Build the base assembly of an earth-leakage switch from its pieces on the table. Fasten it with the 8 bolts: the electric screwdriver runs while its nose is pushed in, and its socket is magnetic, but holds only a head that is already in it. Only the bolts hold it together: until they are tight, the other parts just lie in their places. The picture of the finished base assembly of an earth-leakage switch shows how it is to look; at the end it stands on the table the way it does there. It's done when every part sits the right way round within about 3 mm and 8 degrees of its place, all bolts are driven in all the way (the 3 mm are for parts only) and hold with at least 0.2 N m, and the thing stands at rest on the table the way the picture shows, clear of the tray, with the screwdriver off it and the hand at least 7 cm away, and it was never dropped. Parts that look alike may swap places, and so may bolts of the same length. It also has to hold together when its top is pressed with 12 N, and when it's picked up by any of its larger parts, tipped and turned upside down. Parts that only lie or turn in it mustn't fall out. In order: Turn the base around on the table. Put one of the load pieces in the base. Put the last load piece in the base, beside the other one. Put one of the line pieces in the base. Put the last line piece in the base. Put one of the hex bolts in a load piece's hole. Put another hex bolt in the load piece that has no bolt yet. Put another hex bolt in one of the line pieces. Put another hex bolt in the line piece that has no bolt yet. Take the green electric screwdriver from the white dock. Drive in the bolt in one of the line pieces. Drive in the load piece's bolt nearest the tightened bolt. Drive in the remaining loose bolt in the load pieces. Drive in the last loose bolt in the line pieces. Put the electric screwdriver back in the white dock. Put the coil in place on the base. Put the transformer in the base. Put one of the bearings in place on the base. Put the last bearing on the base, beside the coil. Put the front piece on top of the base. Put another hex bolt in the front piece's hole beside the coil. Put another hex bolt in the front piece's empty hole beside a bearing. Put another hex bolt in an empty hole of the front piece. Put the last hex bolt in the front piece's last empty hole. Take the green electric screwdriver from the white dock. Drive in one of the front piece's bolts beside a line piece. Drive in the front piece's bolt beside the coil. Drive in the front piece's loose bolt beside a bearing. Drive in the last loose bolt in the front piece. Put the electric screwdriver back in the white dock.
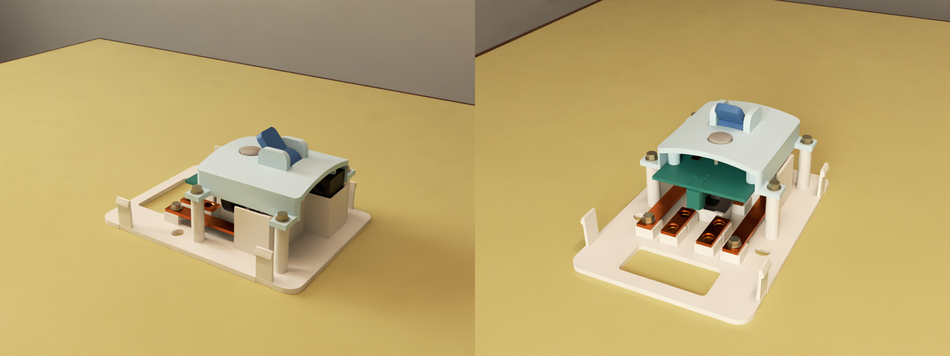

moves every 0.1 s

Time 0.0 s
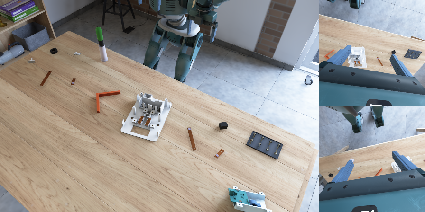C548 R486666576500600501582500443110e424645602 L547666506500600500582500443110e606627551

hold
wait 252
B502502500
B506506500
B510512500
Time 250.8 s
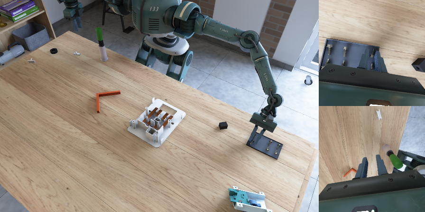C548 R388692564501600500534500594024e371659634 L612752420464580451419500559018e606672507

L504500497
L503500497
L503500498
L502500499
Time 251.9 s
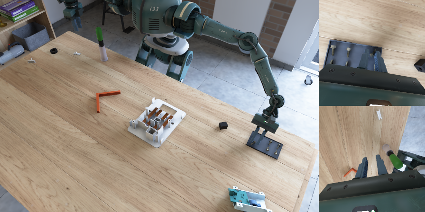C548 R388692564501600500534500594024e371659634 L614752419464580451419500559018e604672504

L500500500500501500500
L500500500500504500500
L500500500500508500500
L500500501500512500500
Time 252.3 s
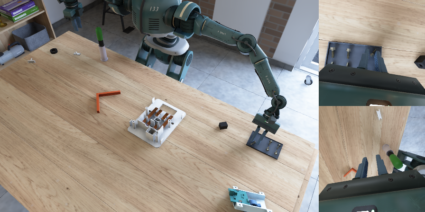C548 R388692564501600500534500594024e371659634 L614752419460580454424500565018e602673502

L499500500500514500500
L499499499500513500500
L499499499500511500500
L499500500500510500500
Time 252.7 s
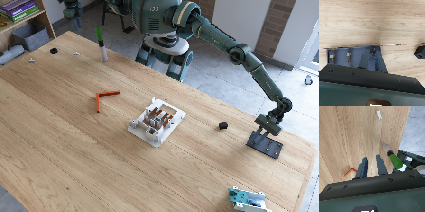C548 R388692564501600500534500594024e371659634 L614752419453580462437500578018e593679491

L497501501500507500500e488534498
L497502501500504500500
hold
hold
L501500500
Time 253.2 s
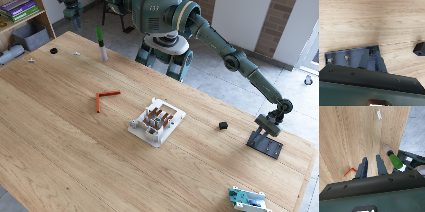C548 R388692564501600500534500594024e371658634 L613752419451580465442500581018e590688491

hold
hold
hold
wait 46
L500498500e502495499
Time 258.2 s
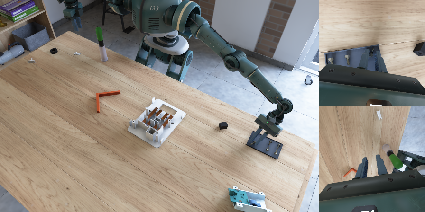C548 R388692564501600500534500594024e371658634 L613752419451580465441500581018e590688491

L500496500e504488499
L501493499e506483500
L500491500
L500492501
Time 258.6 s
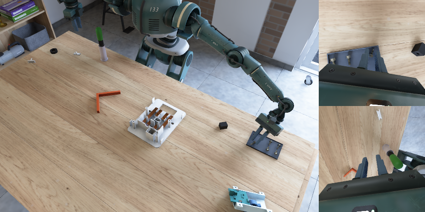C548 R388692564501600500534500594024e371659634 L613750419451580465442500581018e593681491

L500493501
hold
L500499500
hold
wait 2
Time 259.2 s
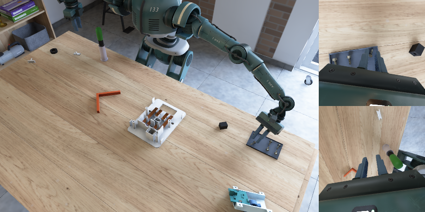C548 R388692564501600500534500594024e371659633 L613748419451580465442500581018e594678492

hold
L499500500 B500501500
L497500502 B500503500
L496500503 B500505500
L495500505 B500507500
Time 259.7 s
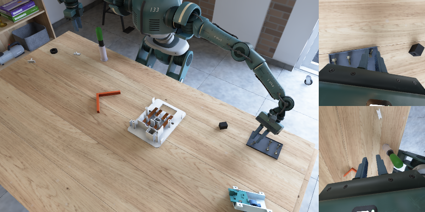C548 R389692563501600500534500594024e371659633 L613748419451580465442500581018e597676493

L493500506 B500509500
L491500506e514492517 B500511500
L489500507 B500513500
L488500508 B500514500
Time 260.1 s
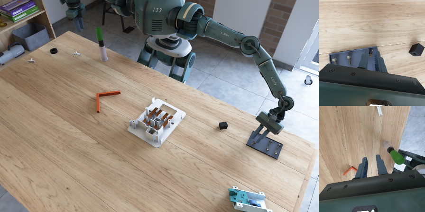C548 R392692561501600500534500594024e375659631 L613748419451580465442500581018e607672498

L488500508 B500514500
L488500509 B500515500
L487499510e509495516 B500516500
L487500510 B500517500
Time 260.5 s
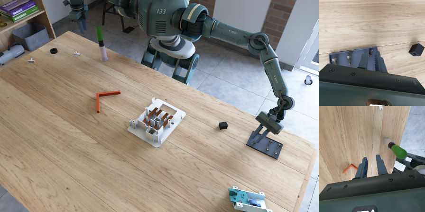C548 R398692557501600500534500594024e380658627 L613748419451580465442500581018e617672502

L486500509 B500516500
L486500510 B500516500
L487499509 B500516500
L488500509 B500515500
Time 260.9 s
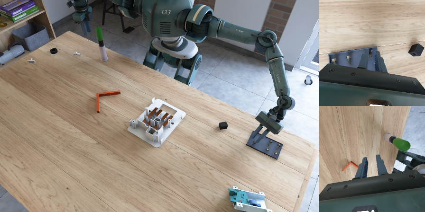C548 R403692553501600500534500594024e386658623 L613748419451580465442500581018e625670504

L489501508 B500514500
L489500508 B500512500
L490499506 B500511500
L492500505 B500510500
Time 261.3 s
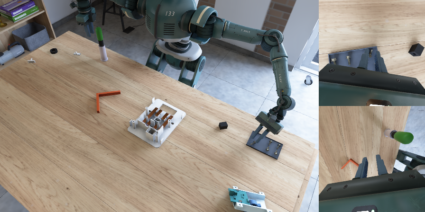C548 R408692550501600500534500594024e391658620 L613748419451580465442500581018e631669504

L494500505 B500508500
L496500504 B500506500
L496499502 B500504500
hold
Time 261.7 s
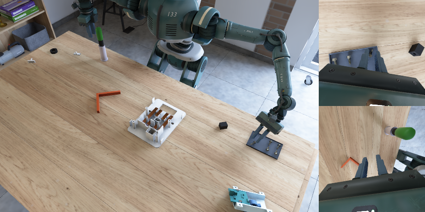C548 R410692549501600500534500594024e393658619 L613748419451580465442500581018e634668504

hold
L500500501
hold
hold
